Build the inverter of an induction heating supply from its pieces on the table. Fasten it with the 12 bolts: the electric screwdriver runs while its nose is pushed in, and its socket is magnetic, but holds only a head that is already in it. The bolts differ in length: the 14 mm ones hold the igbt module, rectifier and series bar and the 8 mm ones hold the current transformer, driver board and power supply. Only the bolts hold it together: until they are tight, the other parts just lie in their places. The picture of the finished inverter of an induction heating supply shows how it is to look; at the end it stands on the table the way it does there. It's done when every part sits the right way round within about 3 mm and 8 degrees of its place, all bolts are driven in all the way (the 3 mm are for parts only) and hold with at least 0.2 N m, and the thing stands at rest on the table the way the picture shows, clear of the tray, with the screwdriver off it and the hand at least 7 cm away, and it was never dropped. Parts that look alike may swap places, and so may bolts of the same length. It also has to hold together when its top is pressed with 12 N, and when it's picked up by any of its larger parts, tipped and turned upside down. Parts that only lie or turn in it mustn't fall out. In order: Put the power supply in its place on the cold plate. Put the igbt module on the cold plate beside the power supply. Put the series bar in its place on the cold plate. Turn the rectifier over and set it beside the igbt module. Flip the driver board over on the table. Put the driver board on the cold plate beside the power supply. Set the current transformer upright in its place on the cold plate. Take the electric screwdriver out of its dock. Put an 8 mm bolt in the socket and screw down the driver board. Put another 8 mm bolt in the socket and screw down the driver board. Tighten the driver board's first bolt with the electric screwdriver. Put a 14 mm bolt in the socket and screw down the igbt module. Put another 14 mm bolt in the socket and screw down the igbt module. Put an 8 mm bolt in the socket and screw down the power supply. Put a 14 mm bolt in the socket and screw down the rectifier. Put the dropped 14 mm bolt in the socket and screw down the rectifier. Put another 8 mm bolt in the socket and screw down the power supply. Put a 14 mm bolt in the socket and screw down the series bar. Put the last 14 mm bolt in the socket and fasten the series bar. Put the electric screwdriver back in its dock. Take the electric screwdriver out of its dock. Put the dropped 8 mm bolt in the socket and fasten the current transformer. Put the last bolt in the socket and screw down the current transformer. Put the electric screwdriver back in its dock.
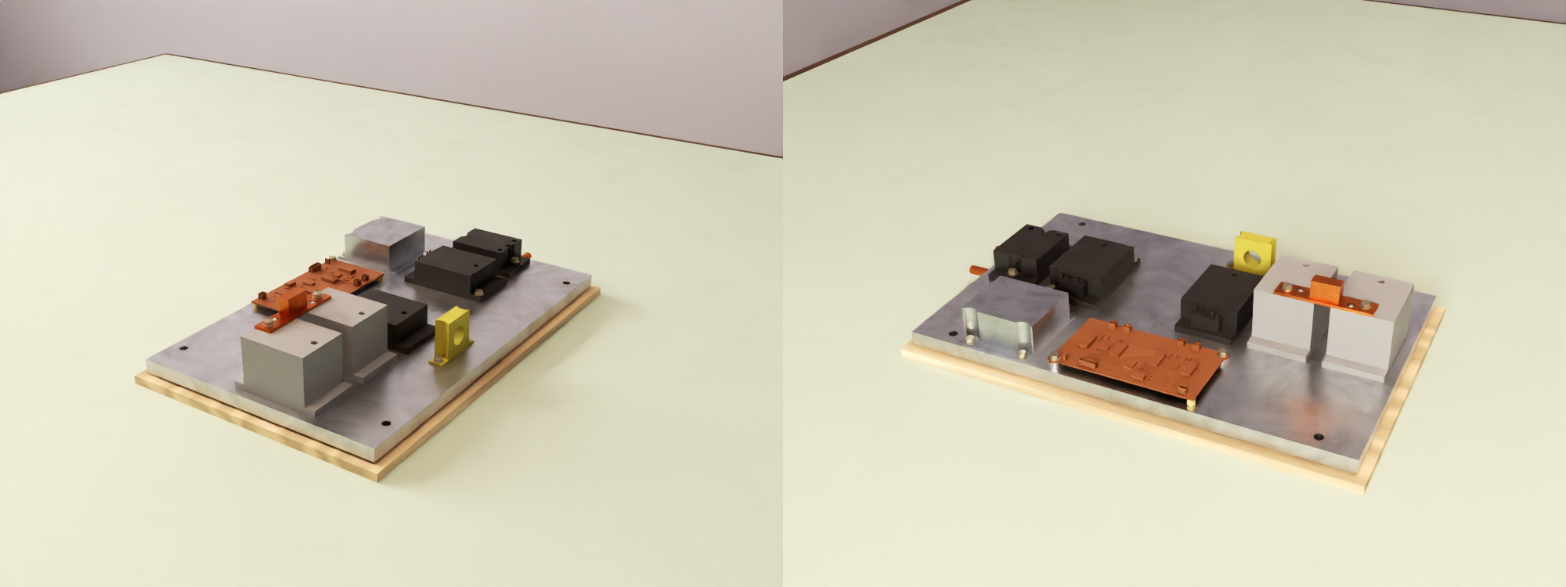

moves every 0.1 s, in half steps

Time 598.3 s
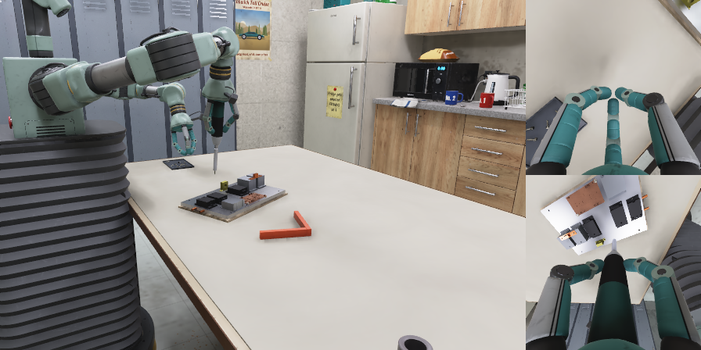C516 R467548537491598517400491497026t500477646i521512646m486509646e453498459 L428585625525590465538458418008t500512646i511494646m490494647e350528677

R524522421478500489500 L479504522486410534500
R517532441484500491500 L482502522487410532500
R508544464489500495500 L482502522487408530500
R504550481 L481502523487408530500
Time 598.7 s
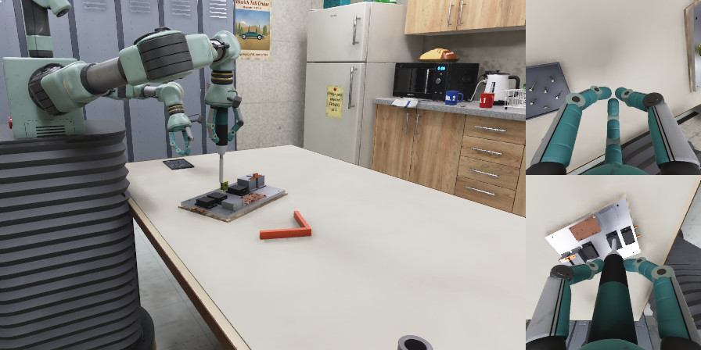C516 R471553526496600508400496497026t500477646i521512646m486509646e451499454 L425586628524592470579463450008t500512646i511494646m490494647e348529678

R500550493i464478472 L481502523488408528500
R498542499498500499500 L479504522488408528500
R497532500 L479502522487408525500
R497520500 L479502522488406524500
